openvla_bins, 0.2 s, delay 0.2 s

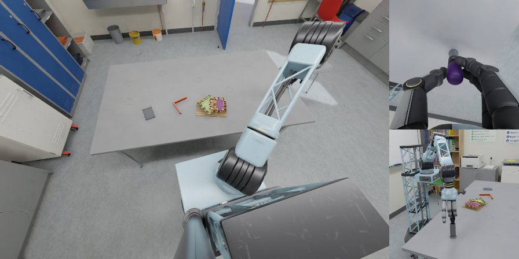R 713 -351 986, 1 44 90, 90 -40 19, 27, tips 0 -25 175, 30 10 178, 0 25 177, -30 95 176. Base. Camera 877, 0 -48 -88

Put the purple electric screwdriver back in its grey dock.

128 129 130 128 128 128 20 128 128 128 128 128 128 128 128 128 128 128 128 128 128 128
